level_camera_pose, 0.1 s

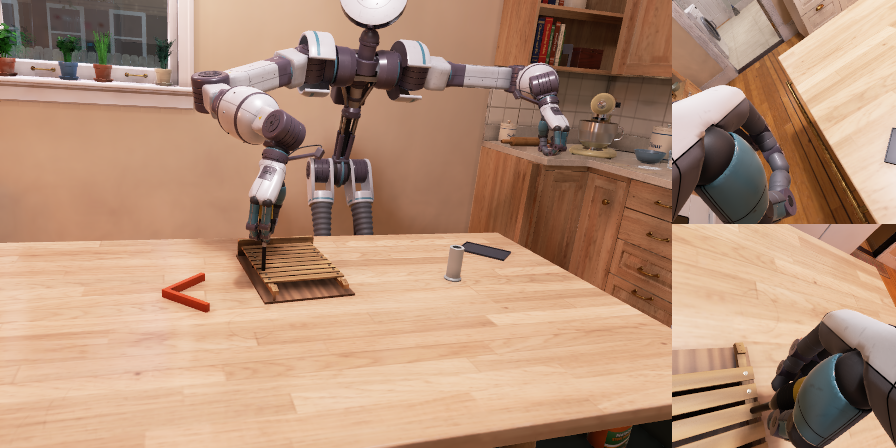R -140 401 1232, -4 99 17, -32 15 -94, 21, tips 22 39 152, 33 80 154, 9 81 154. L 718 234 1730, 0 100 0, -29 0 96, 0, tips 24 -50 133, 28 -64 135, 9 -54 88. Base. Camera 539, 2 29 96, 100 -8 0
R465600558496599517468515406021t500500500i500500500m500500500 L679558683500600500471500596000t500500500i500500500m500500500 B500500500

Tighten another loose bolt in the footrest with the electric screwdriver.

R467600557489598518467514406006t505523492i499492498m500487495 L679559683t500499500i500500499
